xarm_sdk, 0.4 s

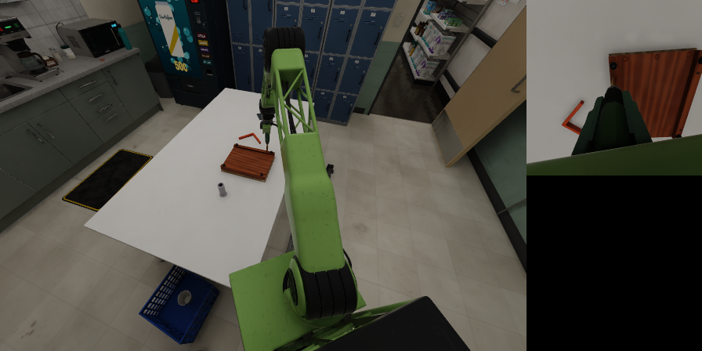R 941 -181 155, 0 0 -100, -90 44 0, 27. Base. Head -19 50. Camera 12 169 964, 61 -21 -77, -33 -94 0
arm.set_servo_cartesian([940.9, -181.4, 154.8, 179.8, -0.2, -116.1])
arm.set_gripper_position(221)
base.move(0.0, 0.0, 0.0)
head.move(-19.2, 49.9)

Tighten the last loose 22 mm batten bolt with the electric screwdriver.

arm.set_servo_cartesian([939.9, -181.1, 149.7, 179.9, -0.2, -116.1])
arm.set_gripper_position(1)
head.move(-19.1, 50.0)
